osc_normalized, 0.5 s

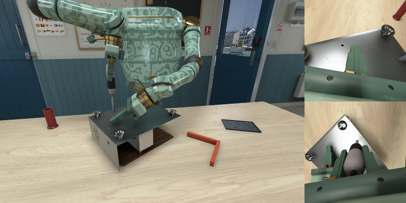R 386 -211 255, 7 -20 -98, -99 -9 -6, 31. L 505 -195 120, 3 -84 -54, -100 -3 -1, 0. Base. Camera 980 -120 364, -93 13 -35, 14 99 -1

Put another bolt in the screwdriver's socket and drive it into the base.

[0.000, 0.000, 0.000, 0.000, 0.000, 0.000, 0.61, 0.000, 0.000, 0.000, 0.000, 0.000, 0.000, 1.00, 0.000, 0.000, 0.000]
